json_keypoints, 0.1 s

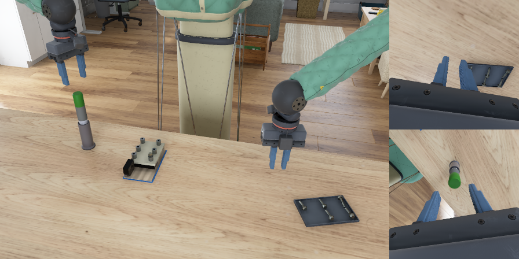R 557 -267 266, 0 0 -100, 94 -34 0, 56. L 622 375 99, 6 -1 -100, -21 98 -2, 22. Base. Camera 1413 334 721, -81 -21 -55, -24 97 0
{"right": {"points": [556.7, -267.0, 385.8, 520.9, -253.7, 265.9, 592.1, -279.6, 265.7]}, "left": {"points": [615.1, 376.3, 219.0, 617.9, 395.7, 98.8, 626.5, 355.0, 99.6]}, "base": [0.0, 0.0, 0.000]}

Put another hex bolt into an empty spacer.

{"right": {"points": [556.9, -267.1, 385.9, 521.0, -253.7, 266.0, 592.2, -279.6, 265.7]}, "left": {"points": [596.4, 426.9, 211.5, 614.8, 450.6, 93.5, 624.4, 410.1, 94.2]}}
